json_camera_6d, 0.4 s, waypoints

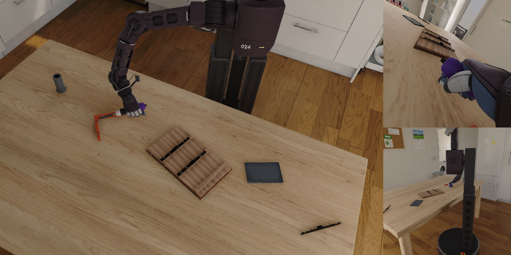R -232 -52 1539, 27 69 67, 36 58 -73, 0, tips 30 51 87, 16 29 63, 5 27 62, -8 23 58, -18 24 54. Base. Camera 1208, 6 -62 -79
{"arm": {"position": [-0.232, -0.052, 1.539], "rotation": [0.893, -0.441, 0.089, 0.359, 0.578, -0.733], "gripper": 0.000, "thumb": [0.030, 0.051, 0.087], "index": [0.016, 0.029, 0.063], "middle": [0.005, 0.027, 0.062], "ring": [-0.008, 0.023, 0.058], "little": [-0.018, 0.024, 0.054]}, "base": [0.000, 0.000, 0.000]}

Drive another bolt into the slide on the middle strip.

{"arm": {"position": [-0.241, -0.041, 1.555], "rotation": [0.895, -0.436, 0.099, 0.365, 0.584, -0.725], "gripper": 0.000, "thumb": [0.028, 0.061, 0.081], "index": [0.017, 0.038, 0.043], "middle": [0.005, 0.039, 0.047], "ring": [-0.009, 0.035, 0.043], "little": [-0.016, 0.034, 0.039]}, "base": [0.000, 0.000, 0.000]}
